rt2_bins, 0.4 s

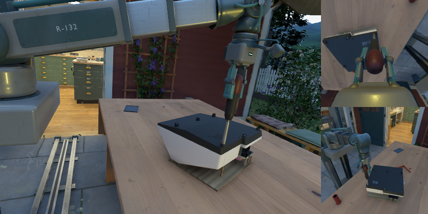R 648 -150 1078, -1 -2 -100, -96 -27 2, 33. Base. Camera 261 -583 1163, 35 90 -26, 94 -33 10

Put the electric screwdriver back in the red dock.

0 121 121 154 130 128 128 214 128 128 128
